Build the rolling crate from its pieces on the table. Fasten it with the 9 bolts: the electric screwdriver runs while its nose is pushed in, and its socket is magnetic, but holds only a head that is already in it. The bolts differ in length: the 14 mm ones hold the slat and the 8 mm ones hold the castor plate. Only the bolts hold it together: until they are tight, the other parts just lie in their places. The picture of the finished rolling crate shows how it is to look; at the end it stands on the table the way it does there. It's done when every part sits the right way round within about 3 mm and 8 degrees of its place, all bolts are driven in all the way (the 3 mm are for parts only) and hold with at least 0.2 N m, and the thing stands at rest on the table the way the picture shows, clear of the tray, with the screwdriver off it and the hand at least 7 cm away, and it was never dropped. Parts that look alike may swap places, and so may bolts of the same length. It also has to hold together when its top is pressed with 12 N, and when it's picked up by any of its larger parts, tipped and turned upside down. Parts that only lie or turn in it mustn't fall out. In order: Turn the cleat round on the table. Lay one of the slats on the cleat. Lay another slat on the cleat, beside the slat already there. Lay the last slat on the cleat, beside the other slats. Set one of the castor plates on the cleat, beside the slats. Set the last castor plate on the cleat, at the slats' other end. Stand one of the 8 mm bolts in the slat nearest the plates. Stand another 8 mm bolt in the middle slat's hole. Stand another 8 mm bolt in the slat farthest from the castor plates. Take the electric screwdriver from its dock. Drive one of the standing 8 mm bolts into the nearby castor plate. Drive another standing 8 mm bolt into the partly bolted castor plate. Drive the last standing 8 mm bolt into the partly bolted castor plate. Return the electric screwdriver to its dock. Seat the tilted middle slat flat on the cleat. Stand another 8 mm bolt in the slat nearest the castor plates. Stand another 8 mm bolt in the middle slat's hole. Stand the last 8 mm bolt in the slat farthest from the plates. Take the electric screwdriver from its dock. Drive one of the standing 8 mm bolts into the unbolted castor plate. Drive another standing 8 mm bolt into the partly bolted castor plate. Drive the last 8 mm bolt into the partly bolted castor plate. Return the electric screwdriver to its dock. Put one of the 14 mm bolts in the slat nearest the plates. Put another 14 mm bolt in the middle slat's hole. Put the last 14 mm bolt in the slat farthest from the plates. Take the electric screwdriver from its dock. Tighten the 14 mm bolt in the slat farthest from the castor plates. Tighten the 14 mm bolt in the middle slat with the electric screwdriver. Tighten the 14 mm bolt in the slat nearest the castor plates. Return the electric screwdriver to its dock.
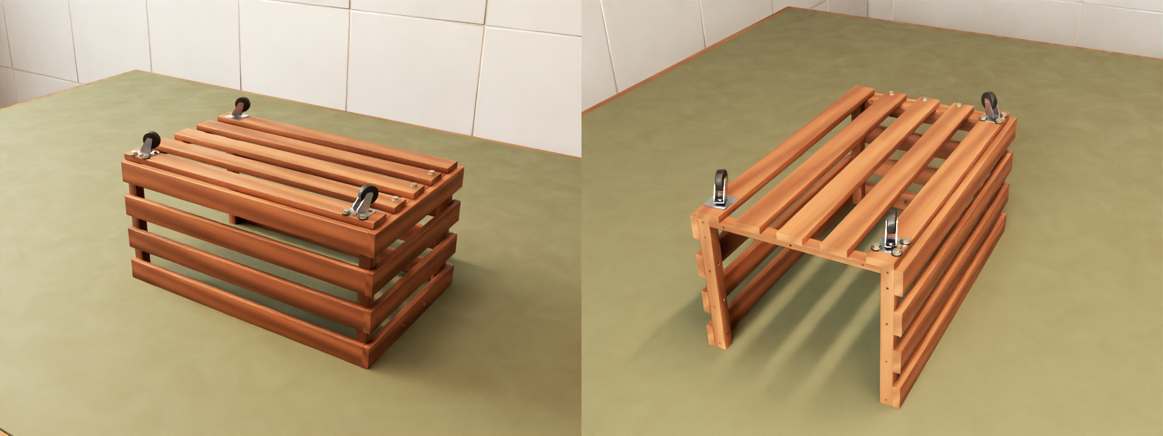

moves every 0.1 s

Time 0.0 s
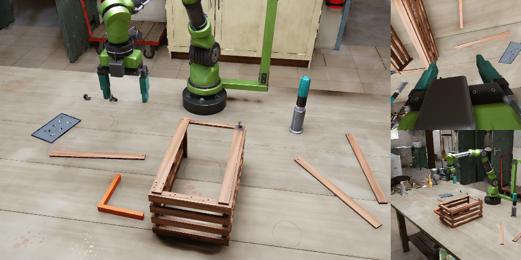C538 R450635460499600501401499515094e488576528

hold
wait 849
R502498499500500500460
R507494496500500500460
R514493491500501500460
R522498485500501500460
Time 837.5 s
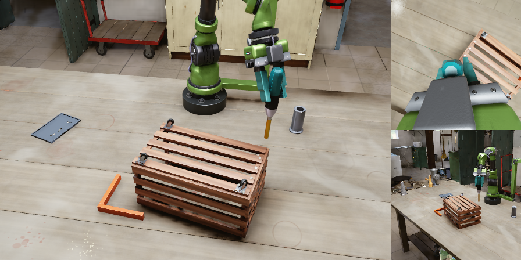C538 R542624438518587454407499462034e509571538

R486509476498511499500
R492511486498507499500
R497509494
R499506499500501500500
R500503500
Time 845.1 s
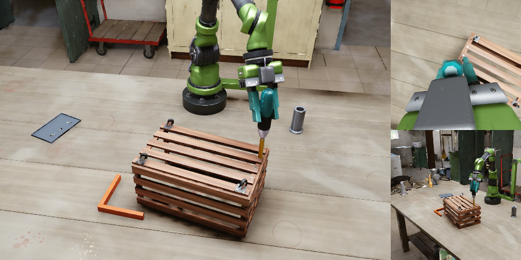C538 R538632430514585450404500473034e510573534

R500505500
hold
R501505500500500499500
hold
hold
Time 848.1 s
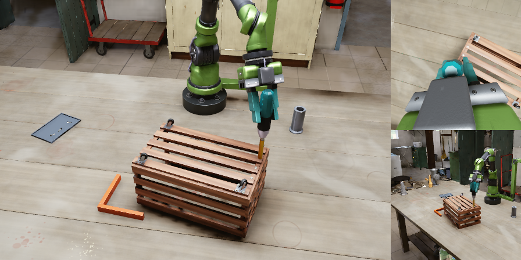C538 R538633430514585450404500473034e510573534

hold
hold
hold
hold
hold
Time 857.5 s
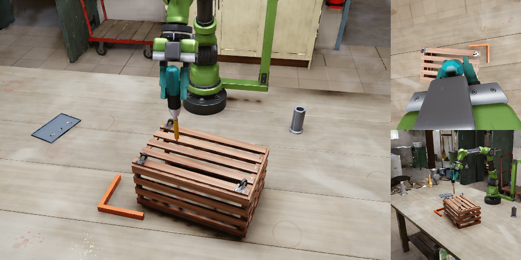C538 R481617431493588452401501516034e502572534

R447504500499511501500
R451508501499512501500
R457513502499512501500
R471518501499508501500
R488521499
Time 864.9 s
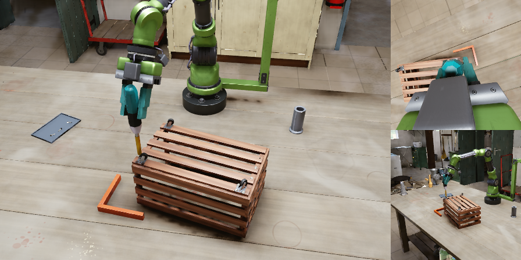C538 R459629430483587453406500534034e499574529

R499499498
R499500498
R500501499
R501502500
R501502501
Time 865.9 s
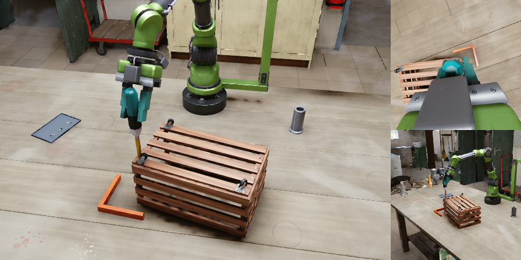C538 R459631430483587453406500534034e499574528

hold
R500499500
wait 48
R500501500
R500503500
R500505500
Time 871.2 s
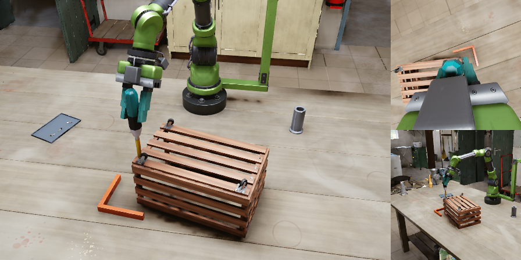C538 R459631430483587453406500534034e499574528

R500506500
hold
R500505500
hold
R500505500
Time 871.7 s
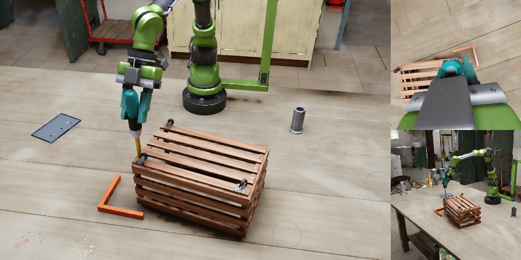C538 R459632430483587453406500534034e499574528

R500506500
hold
hold
hold
R500506500
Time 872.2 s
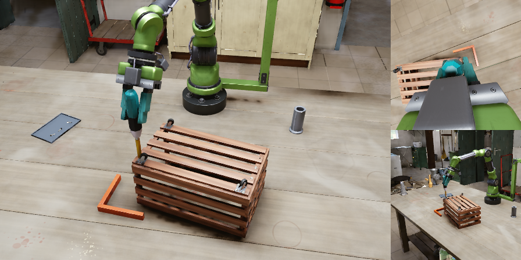C538 R459632430483587453406500534034e499574528

hold
R500506500
hold
hold
R500506499
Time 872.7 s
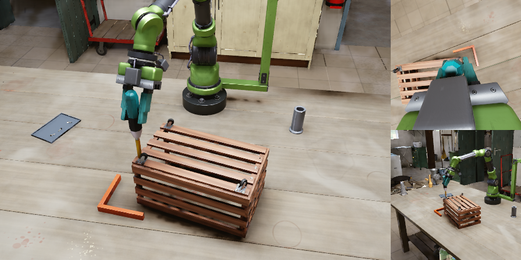C538 R459633430483586453406500534034e499574528

hold
hold
R500506500
hold
hold
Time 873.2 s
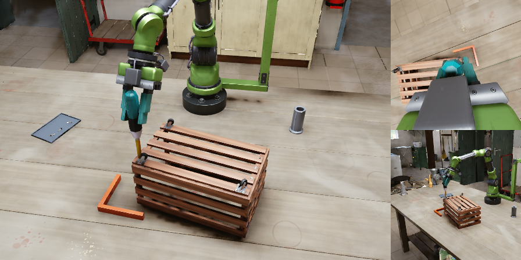C538 R459633430483587453406500534034e499574528

hold
hold
hold
hold
hold
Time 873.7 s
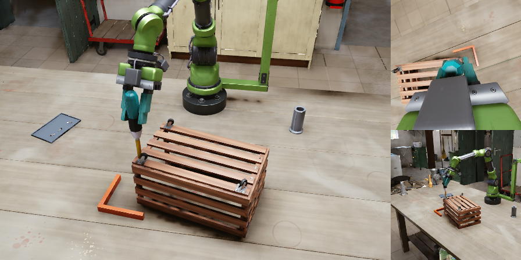C538 R459633430483587453406500534034e499574528

hold
hold
hold
hold
hold
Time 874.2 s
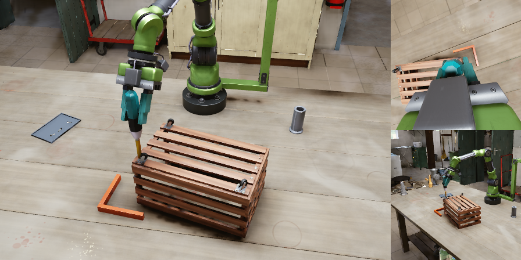C538 R459633430483587453406500534034e499574528

hold
hold
hold
hold
hold
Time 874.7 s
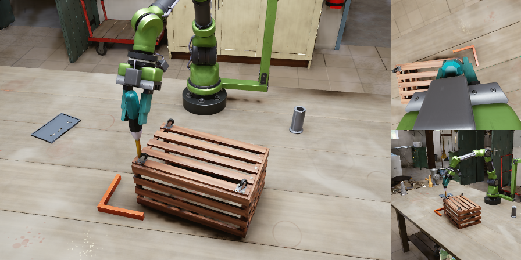C538 R459633430483587453406500533034e499574528

hold
hold
Re495500500
hold
R500505500
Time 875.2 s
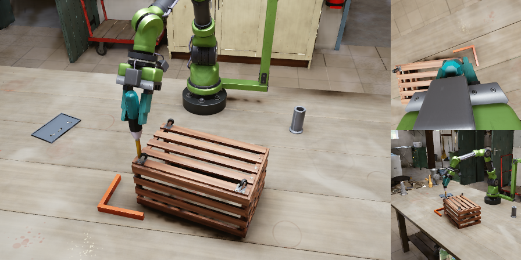C538 R459633430483587453406500534034e498574529

hold
hold
hold
R500503500
R500500500
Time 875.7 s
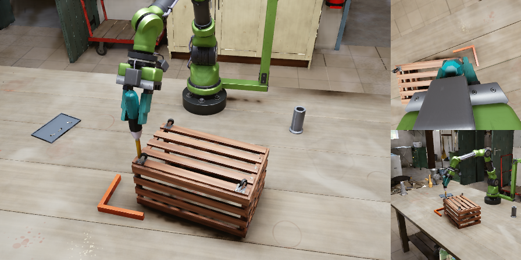C538 R459633430483586453406500534034e498574529

R500498500
R499498501500500499500
R495499504497500495500
R492499508493500491500
R490500509491500489500
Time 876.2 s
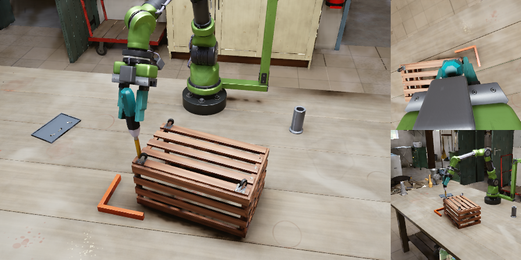C538 R457632432490585448406509533034e496573531

R489502510491500489500
R489503510491500488500
R489505510492500488500
R491504508494500490500
R493503506496500492500
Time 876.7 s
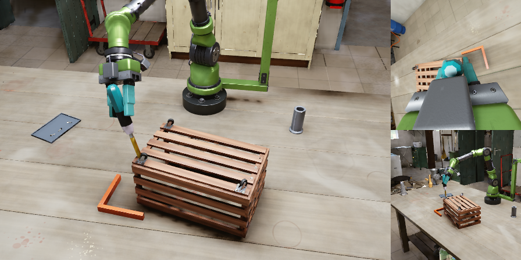C538 R451634437507574433411534529034e492573535

R497500504498500495500
R500497502
R501494501
R501492500
R500494500
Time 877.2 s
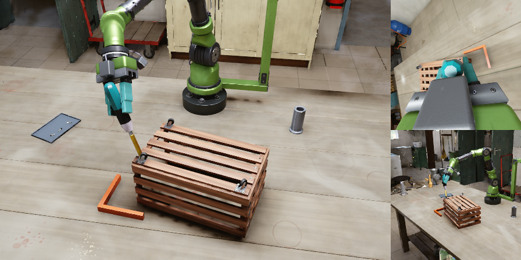C538 R450632438510573432412539529034e492573536

hold
hold
hold
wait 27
R500496501
R499492501
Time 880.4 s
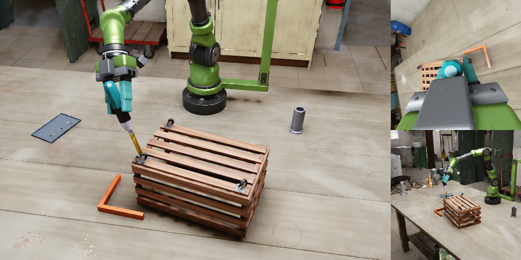C538 R450631438510573432412539529034e492573536

R503488500500498501500
R509486499500496502500
R519486497501494504500
R529487495502492506500
R538489492502491506500
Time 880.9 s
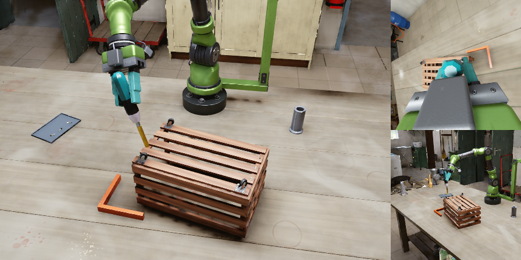C538 R458625437511575435408532521034e495572538

R544490490502490506500
R547492489502490506500
R547494490502490506500
R547496490502490506500
R548496489501490506500
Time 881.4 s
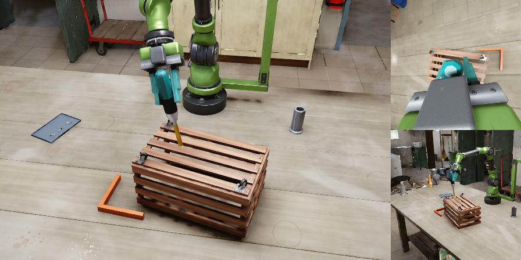C538 R483621431514579440402520504034e499571540

R548498489501489505500
R547500490502489505500
R547501490502490505500
R547502490501490505500
R546503490501489505500
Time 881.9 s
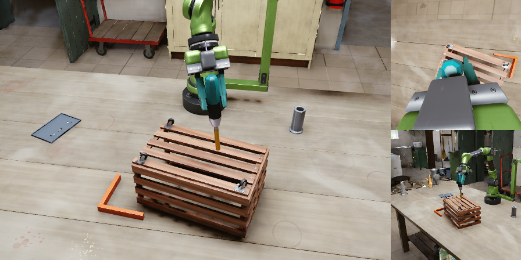C538 R510621426517582446402510485034e502572535

R546504490501488505500
R544507491501489505500
R539509492501489505500
R530511494501490503500
R519512496501493502500
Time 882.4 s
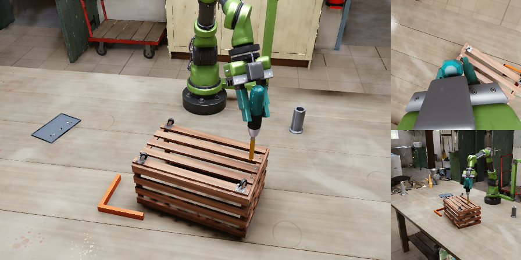C538 R532626421520585451407501464034e506575526

R510510498500496501500
R503507499
R499504500
hold
hold
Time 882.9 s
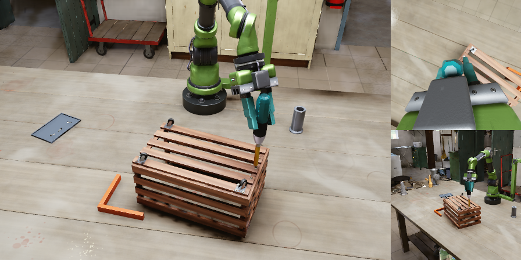C538 R534630421521585452408501461034e506576524

R500499500500500501500
hold
hold
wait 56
R500500500
R501501500
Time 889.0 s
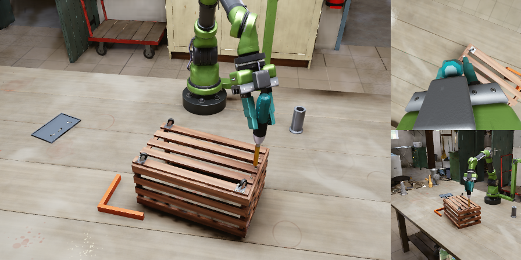C538 R534630421520586452408500461034e506576524

R501503500
R501503501
R501503501
hold
R500502500
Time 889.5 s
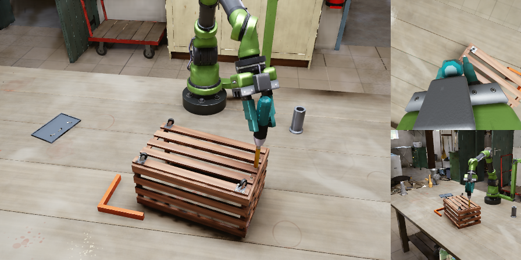C538 R535631421520586452408500461034e507576524

R500503500
R500503500
R500503500
R500504500
hold
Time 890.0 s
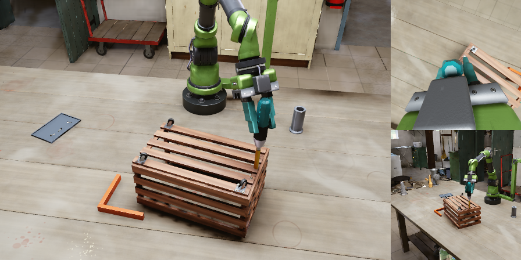C538 R535633421520585452408500461034e507576524

R500504500
hold
hold
hold
hold
hold
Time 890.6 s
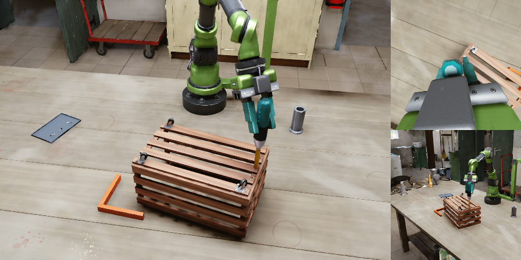C538 R535633421520585452408500461034e507576524

hold
hold
hold
hold
hold
hold
